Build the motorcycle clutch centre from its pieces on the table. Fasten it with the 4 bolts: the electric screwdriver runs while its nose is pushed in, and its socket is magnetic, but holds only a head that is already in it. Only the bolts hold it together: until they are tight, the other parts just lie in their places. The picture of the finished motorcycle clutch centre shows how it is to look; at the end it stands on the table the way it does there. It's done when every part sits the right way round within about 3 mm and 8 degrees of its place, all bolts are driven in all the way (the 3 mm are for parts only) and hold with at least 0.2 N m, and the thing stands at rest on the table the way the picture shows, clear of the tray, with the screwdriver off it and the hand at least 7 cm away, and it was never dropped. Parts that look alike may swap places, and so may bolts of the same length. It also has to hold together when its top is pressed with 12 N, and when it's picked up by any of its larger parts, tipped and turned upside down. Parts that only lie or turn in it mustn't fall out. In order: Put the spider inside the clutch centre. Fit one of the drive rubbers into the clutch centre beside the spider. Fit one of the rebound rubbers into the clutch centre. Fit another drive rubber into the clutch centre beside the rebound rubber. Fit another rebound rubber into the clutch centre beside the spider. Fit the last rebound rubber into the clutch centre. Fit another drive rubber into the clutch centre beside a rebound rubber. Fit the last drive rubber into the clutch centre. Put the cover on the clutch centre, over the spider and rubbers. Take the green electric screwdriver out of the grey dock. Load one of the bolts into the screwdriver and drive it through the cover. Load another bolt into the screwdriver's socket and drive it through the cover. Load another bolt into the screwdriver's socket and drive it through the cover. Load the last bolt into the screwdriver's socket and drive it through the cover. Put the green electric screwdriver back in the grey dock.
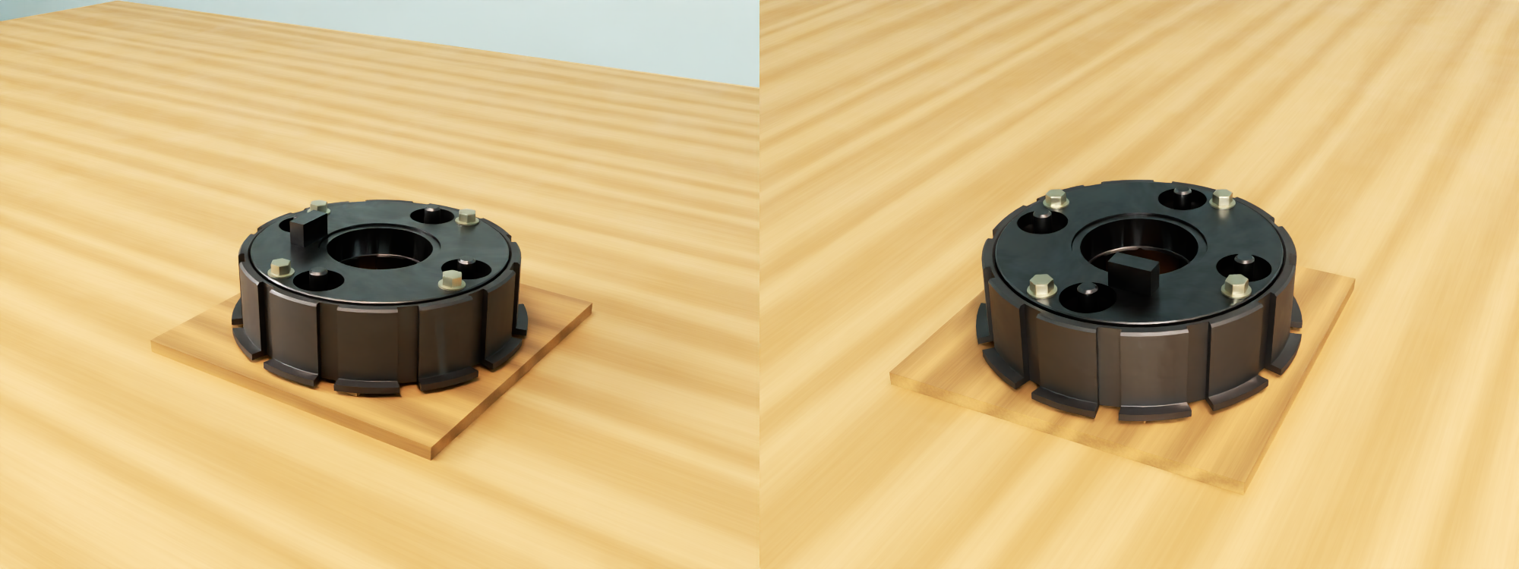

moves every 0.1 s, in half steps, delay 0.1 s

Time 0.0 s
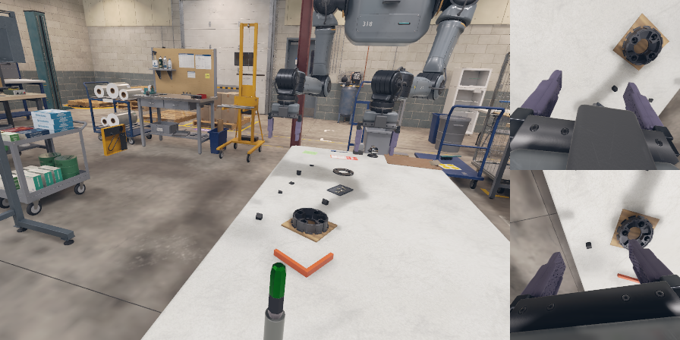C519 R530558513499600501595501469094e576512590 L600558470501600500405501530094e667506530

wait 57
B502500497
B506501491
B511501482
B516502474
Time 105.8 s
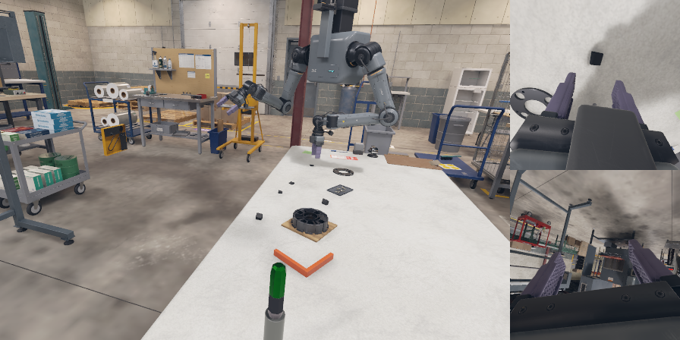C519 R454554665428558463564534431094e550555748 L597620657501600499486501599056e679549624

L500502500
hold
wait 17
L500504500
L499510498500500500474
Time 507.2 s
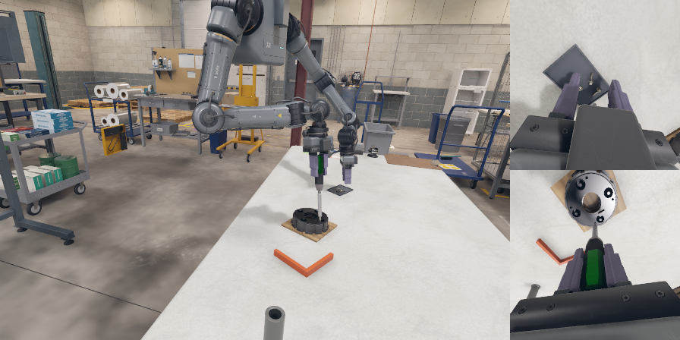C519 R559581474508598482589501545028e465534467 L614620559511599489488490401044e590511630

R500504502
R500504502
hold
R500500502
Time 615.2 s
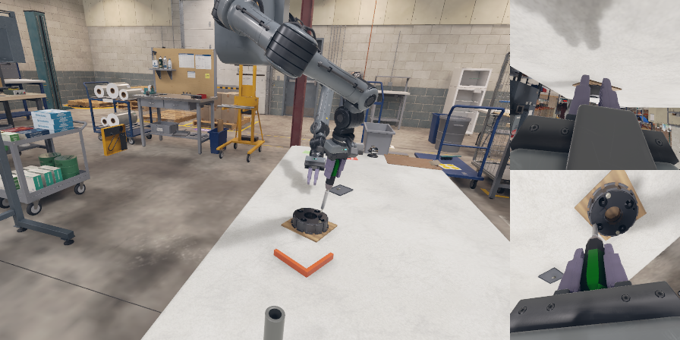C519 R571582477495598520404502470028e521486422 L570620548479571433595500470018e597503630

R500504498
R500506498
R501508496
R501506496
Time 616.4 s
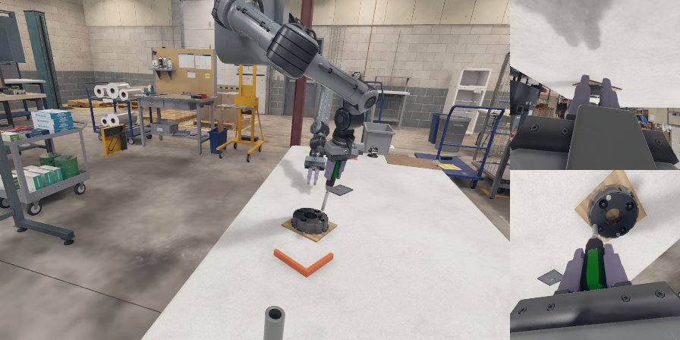C519 R571582477495598518405501470028e522486422 L570620548479571433595500470018e597503630

R497498514487500495500
R497498514487500495500
R497496514488500497500
R496496516488502497500
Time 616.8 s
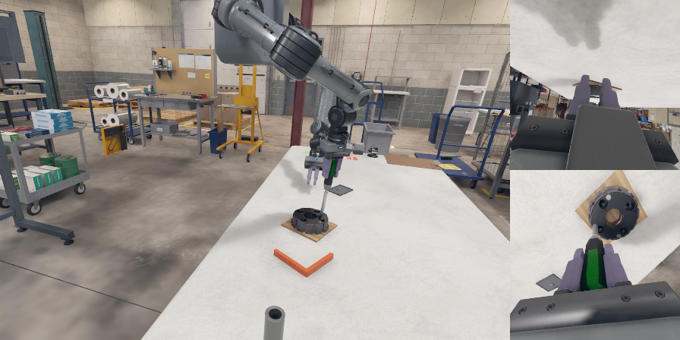C519 R570583480499600509405502470028e525487424 L570620548479571433595500470018e597503630

R494498515489500495500
R495498513491500496500
R498498510494500499500
hold
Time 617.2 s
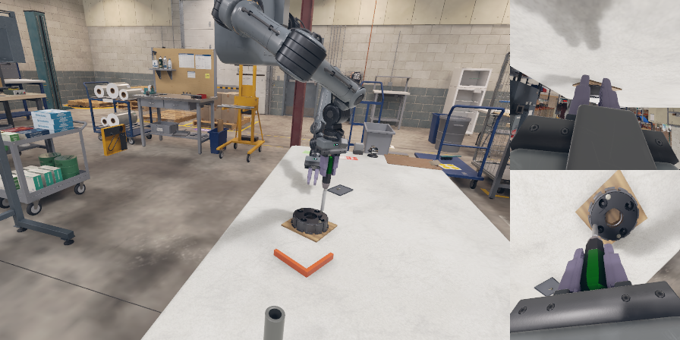C519 R568583484501600502404502470028e528488427 L570620548479571433595500470018e597503630

hold
hold
hold
hold
R500498500
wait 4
R500500500
hold
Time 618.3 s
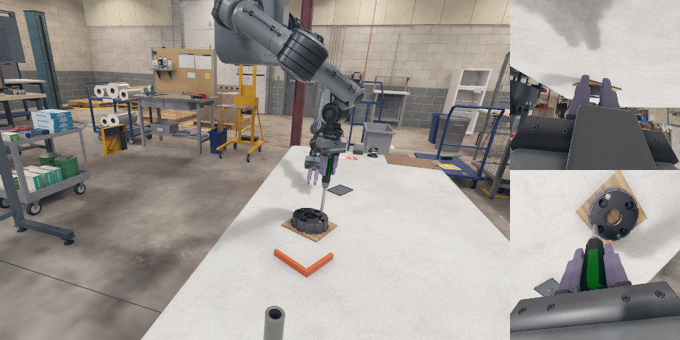C519 R568583484501600500405501470028e529488428 L570620548479571433595500470018e597503630

R500502500
R500504500
R500506500
R500504500
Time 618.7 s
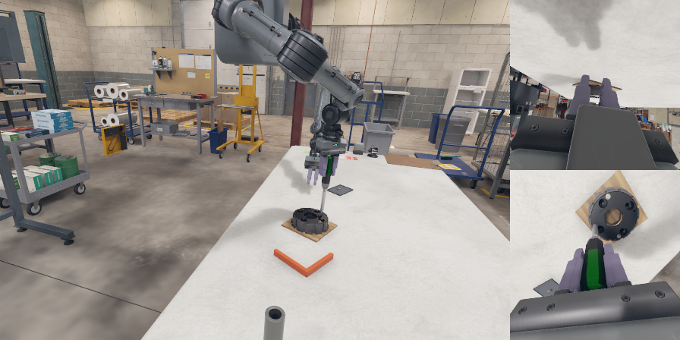C519 R568584484501600500405501470028e529489428 L570620548479571433595500470018e597503630

R500504500
hold
R498506501
hold
hold
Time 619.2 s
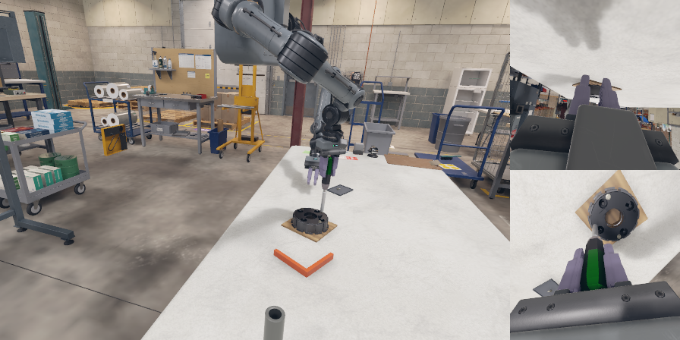C519 R568584484501600500405501470028e529489428 L570620548479571433595500470018e597503630

R500506500
hold
hold
R498506501
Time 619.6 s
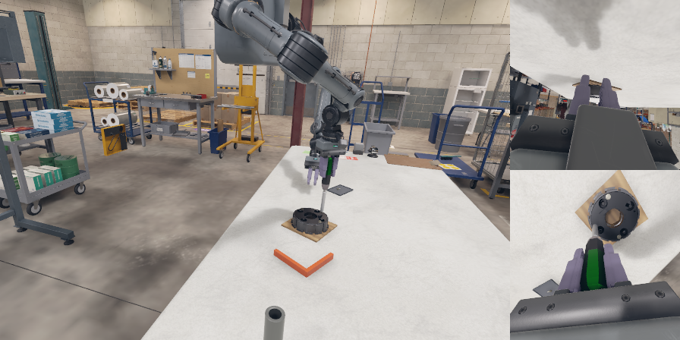C519 R569584484501600500405501470028e529489428 L570620548479571433595500470018e597503630

R498508501
R498508500
R498508500
hold
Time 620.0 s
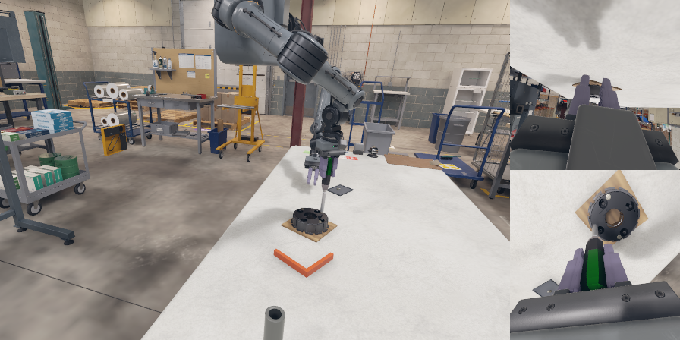C519 R568584484501600501405501470028e529489428 L570620548479571433595500470018e597503630

R498508500
hold
R498508500
R498510501
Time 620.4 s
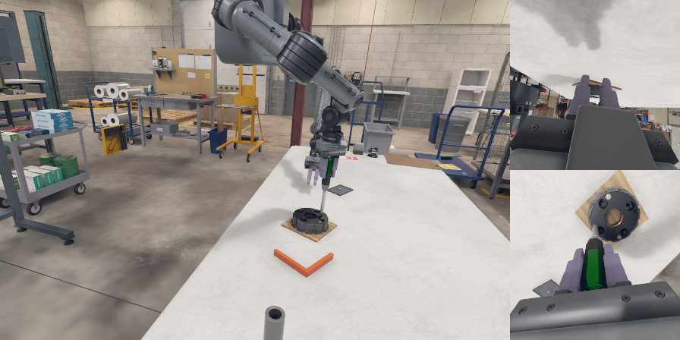C519 R568585484501600501405501470028e529490428 L570620548479571433595500470018e597503630

hold
hold
R498508501
R498510501
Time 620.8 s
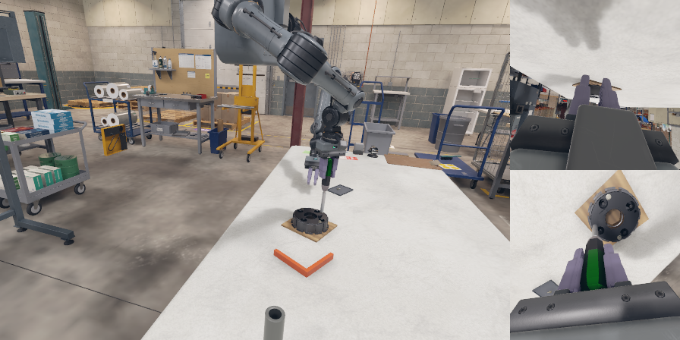C519 R568585484501600500405501470028e529490428 L570620548479571433595500470018e597503630

hold
hold
R498508500
R498510500
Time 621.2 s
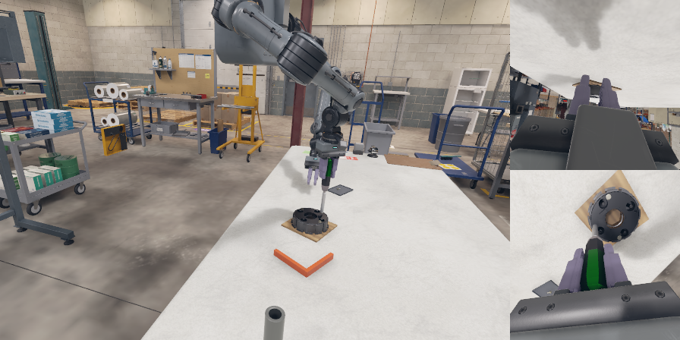C519 R568585484501600500405501470028e529490429 L570620548479571433595500470018e597503630

hold
R498510501
R498512501
hold
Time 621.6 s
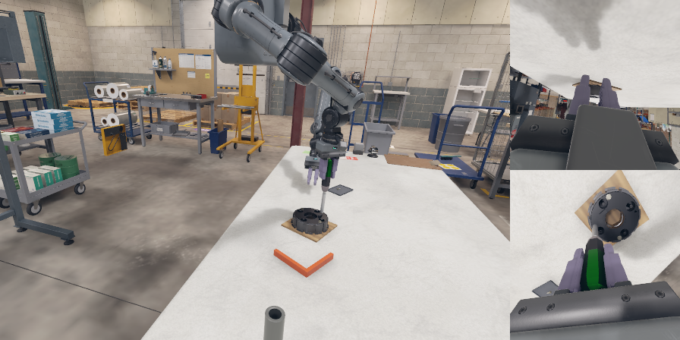C519 R569586484501600500405501470028e529490429 L570620548479571433595500470018e597503630

hold
R498512501
hold
hold
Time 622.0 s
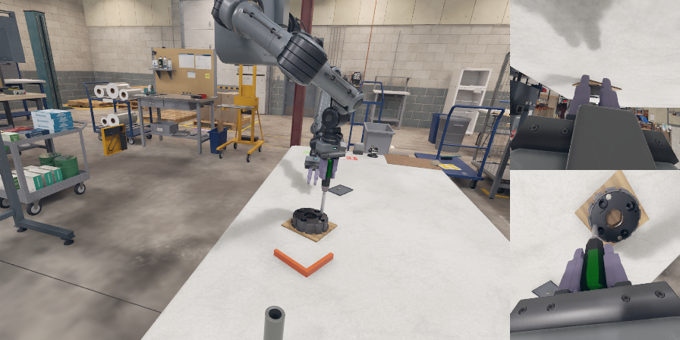C519 R569586484501600500405501470028e529490429 L570620548479571433595500470018e597503630

R498512501
hold
hold
hold
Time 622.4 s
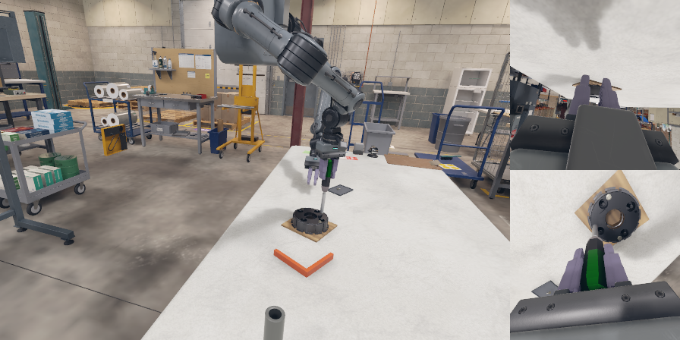C519 R569586484501600500405501470028e529490429 L570620548479571433595500470018e597503630

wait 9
R498510501
R498508500
R498504500
R498498501
R498490501
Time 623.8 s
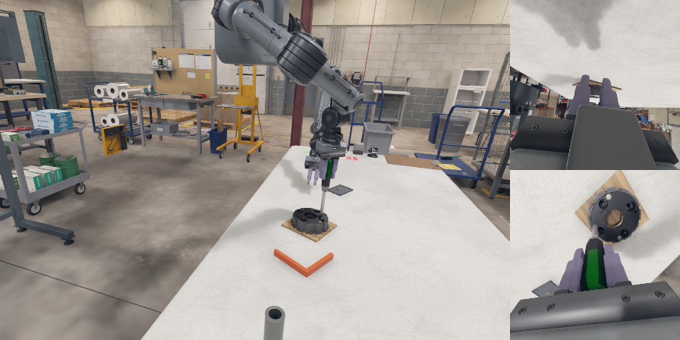C519 R569586484501600500405501470028e529490429 L570620548479571433595500470018e597503630

R498482501e503486495
R500470502e510472492
R502462500e516460492
R502462499e518456492
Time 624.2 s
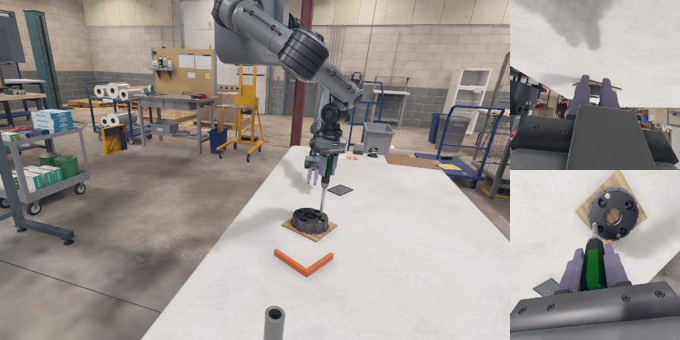C519 R568582485501600500405501470028e530487428 L570620548479571433595500470018e597503630

R500466500e516456494
R498474500
R500482498
R500490498
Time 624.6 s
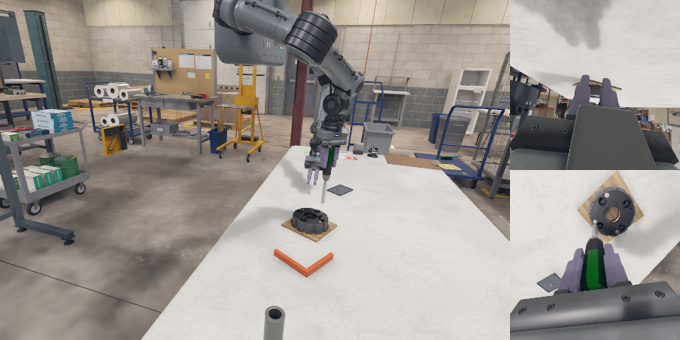C519 R568575484501600501405501470028e533479426 L570619548479571433595500470018e597503630

hold
hold
hold
hold
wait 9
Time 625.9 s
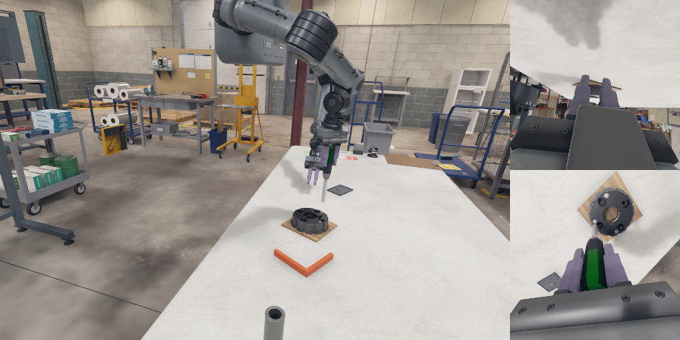C519 R568574484501600501405501470028e533478426 L570620548479571433595500470018e597503630

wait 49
L502500500
L508498502503502497500
L515496506508506494526
L522496509511508490500
L532496514513510487500
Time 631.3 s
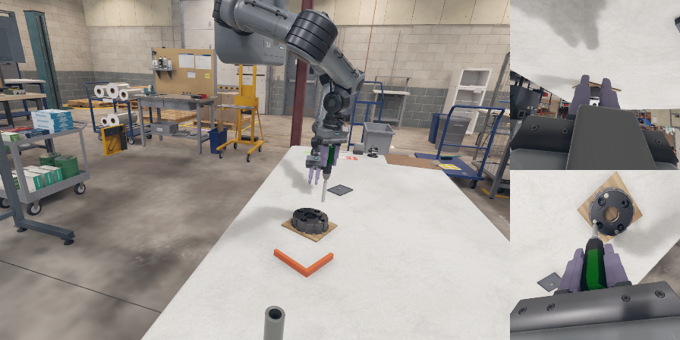C519 R568574484501600501405501470028e533478426 L572619549479574436594498467018e598502630

L539494518518514484500e516476504
L545492519521516482500
L548494522523518481500
L551492520523520481500
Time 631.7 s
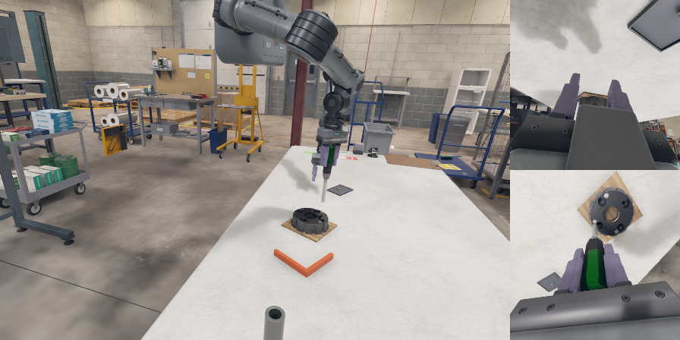C519 R568574484501600501405501470028e533478426 L581618553483584449590491456044e602496630

L551492520523520483500
L548492524524520485500
L548492524524520485500
L546490521524522485500
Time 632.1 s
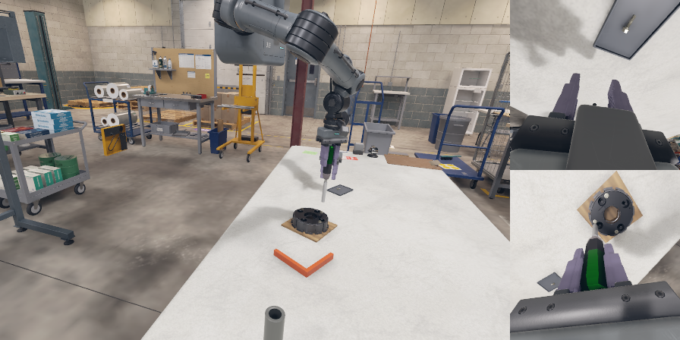C519 R568574484501600501405501470028e533478426 L593616559489594469579489440044e608488624

L548490522526522486500
L549490520526520488500
L546492521525520490500
L540496520523518491500
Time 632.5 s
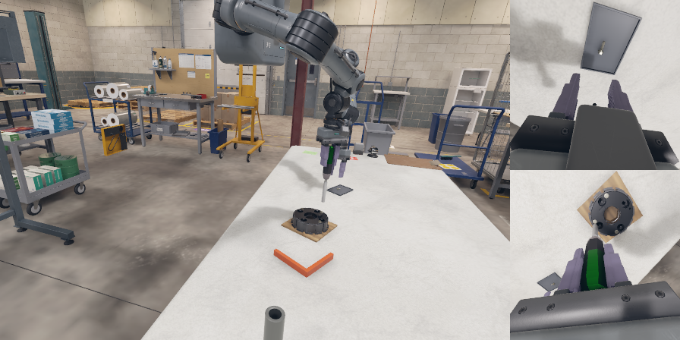C519 R568574484501600501405501470028e533478426 L602614563494599486569494428044e612484618

L535502517518516492500
L528512513514512493500
L517520508509506496500
L507524504504504499500
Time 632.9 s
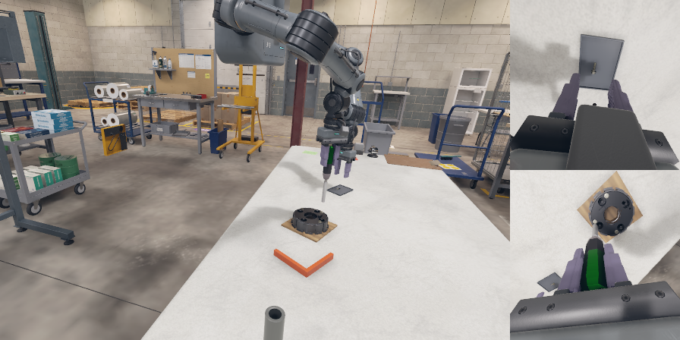C519 R568574484501600501405501470028e533478426 L610616567499600499560500420044e613484609

L503524503
L502518500
L500512500
L500508500
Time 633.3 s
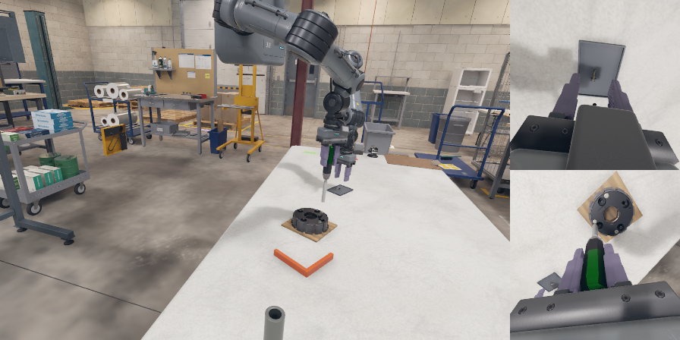C519 R568574484501600501405501470028e533478426 L610620567499600500560500420044e612486607

hold
L500500498
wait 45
L500502500
L500506500500500500466
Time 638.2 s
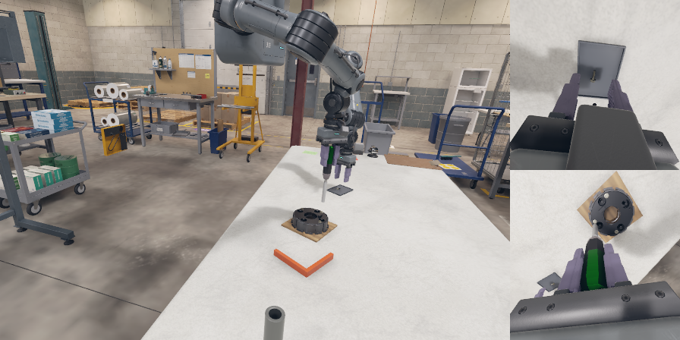C519 R568574484501600501405501470028e533478426 L610621567499600500560500420044e612487607

L500514500500498500500
L500520500
L498522500
L498522500
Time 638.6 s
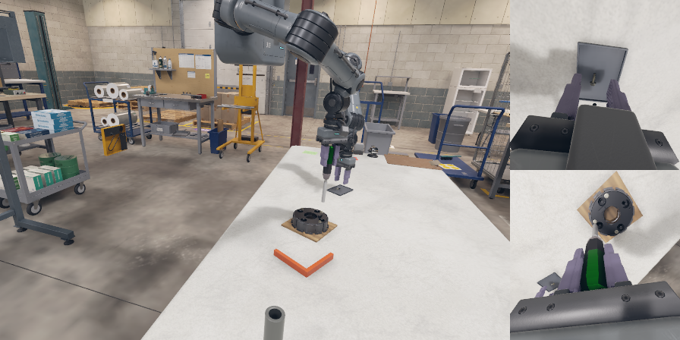C519 R568574484501600501405501470028e533478426 L610625567499600500560500420026e611490606

L500522500
L502522500
L502520500
L500518500500498500500
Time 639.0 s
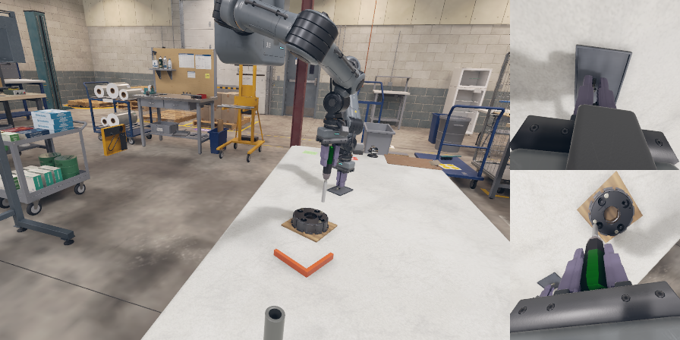C519 R568574484501600501405501470028e533478426 L610630567499600500560500420010e609493604

L500516500
L500514498
L502510500
L500508500
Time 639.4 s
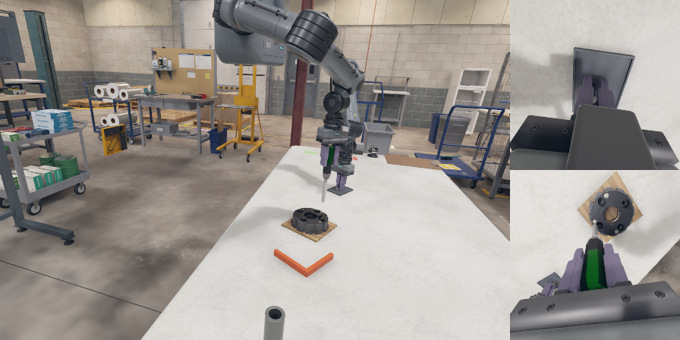C519 R568574484501600501405501470028e533478426 L610633567499600500561501421010e608496602

L500508500
hold
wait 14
L500500498500500500490
hold
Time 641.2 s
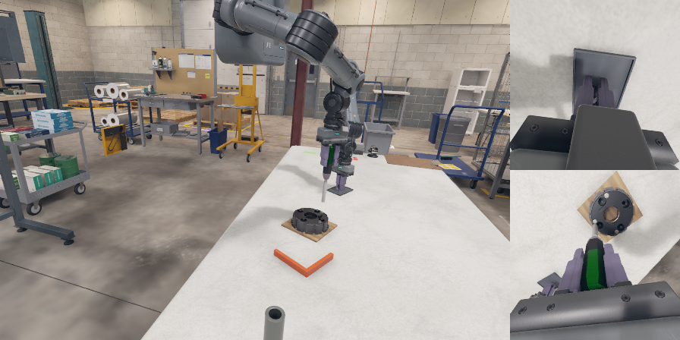C519 R568574484501600501405501470028e533478426 L610633567499600500561501421010e608496602

hold
hold
hold
hold
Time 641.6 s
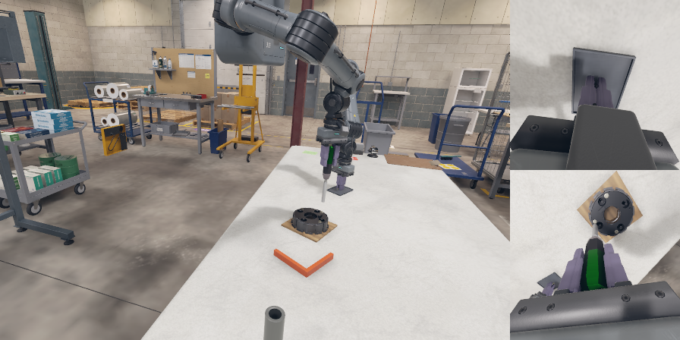C519 R568574484501600501405501470028e533478426 L610633567499600500561501421004e608496602

hold
L500496500
L500490500
L500480500
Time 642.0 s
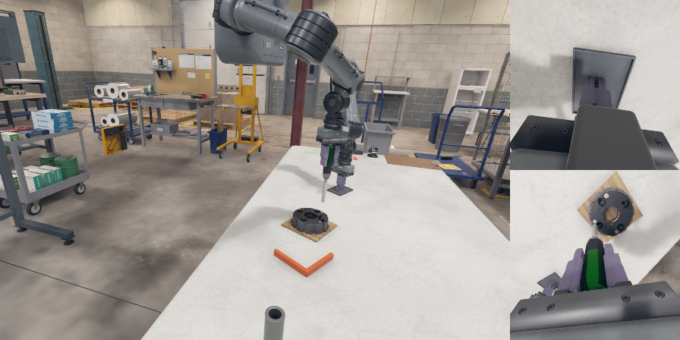C519 R568574484501600501405501470028e533478426 L610633567499600500561501421004e608496602

L500472500
L500464500
L500458500
L500458500
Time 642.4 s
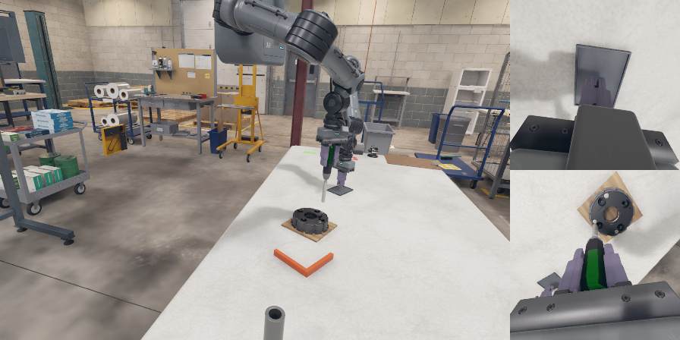C519 R568574484501600501405501470028e533478426 L610626567499600500561501421004e611490606

L500464500
L498474500
L500484500
L500492500
